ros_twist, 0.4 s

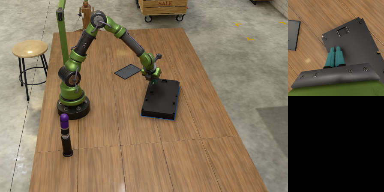R 446 108 840, 27 40 -88, 84 -54 1, 6. Camera 143 -1389 1902, 13 78 -61, 99 -14 3

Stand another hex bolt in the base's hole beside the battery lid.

twist: {linear: {x: -0.016, y: -0.015, z: 0.014}, angular: {x: -0.88, y: 0.41, z: 0.52}}
gripper: {position: 0.000}
